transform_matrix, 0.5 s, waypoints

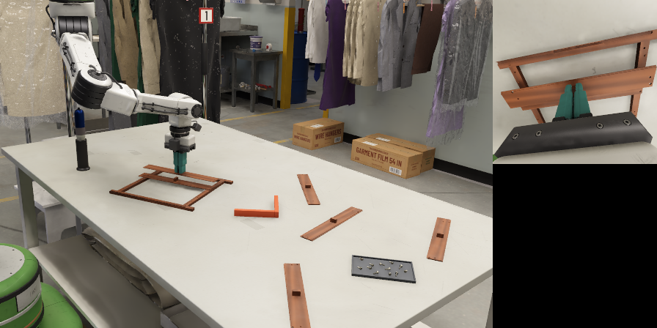R 551 -298 47, -1 1 -100, 44 -90 -1, 7. Base. Camera -372 -1766 644, 61 73 -32, 77 -63 3
matrix: 0.899 0.439 -0.005 0.551 0.439 -0.899 0.008 -0.298 -0.001 -0.009 -1.000 0.047; gripper: 0.007
base: 0.000 0.000 0.000

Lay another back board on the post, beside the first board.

matrix: 0.902 0.431 0.001 0.559 0.431 -0.902 -0.002 -0.293 0.000 0.003 -1.000 0.032; gripper: 0.005
